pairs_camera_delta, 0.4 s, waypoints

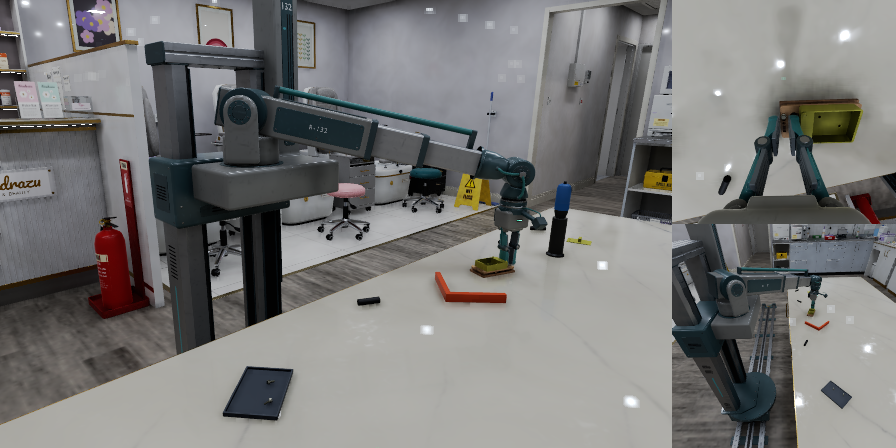R 449 90 1165, 0 96 26, -92 10 -38, 11. Base. Camera 425, 0 -96 -27

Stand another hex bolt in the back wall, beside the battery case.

position x=-2 y=-18 z=-6 rotation rx=+0.2 ry=+0.0 rz=+0.1
